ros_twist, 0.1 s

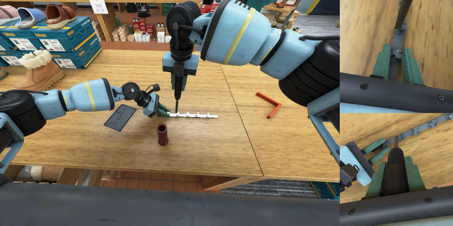R 566 -12 950, -1 1 -100, -17 -99 -1, 27. L 560 35 782, 1 -74 -67, -100 -2 0, 19. Base. Camera 205 4 1251, 60 3 -80, 5 -100 0

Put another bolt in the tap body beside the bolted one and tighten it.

right_twist: {linear: {x: 0.002, y: -0.002, z: -0.022}, angular: {x: 0.00, y: 0.00, z: 0.00}}
right_gripper: {position: 0.000}
left_twist: {linear: {x: 0.000, y: 0.000, z: 0.000}, angular: {x: 0.00, y: 0.00, z: 0.00}}
left_gripper: {position: 0.000}
cmd_vel: {linear: {x: 0.000, y: 0.000}, angular: {z: 0.00}}
